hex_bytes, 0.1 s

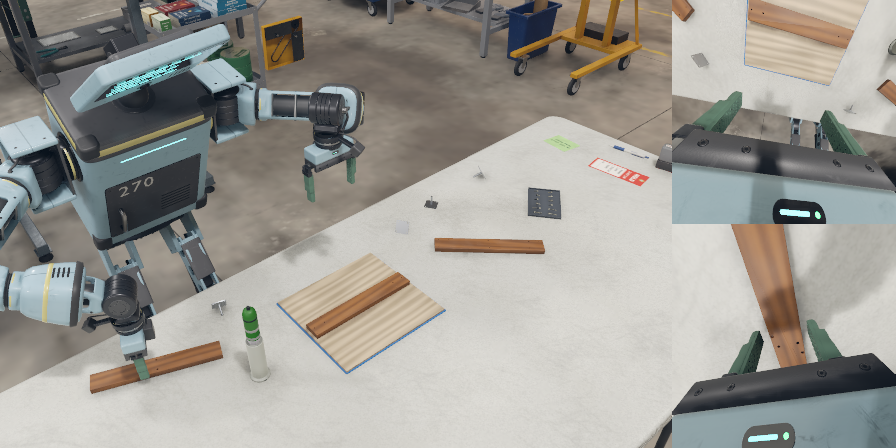R -492 1087 942, 0 100 0, -31 0 95, 62. L -48 829 1248, 0 100 0, -79 0 -61, 110. Base. Camera 1122, -3 60 80, 100 4 0

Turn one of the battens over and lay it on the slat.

80580084B8008008006FF800800800800800800000800800800
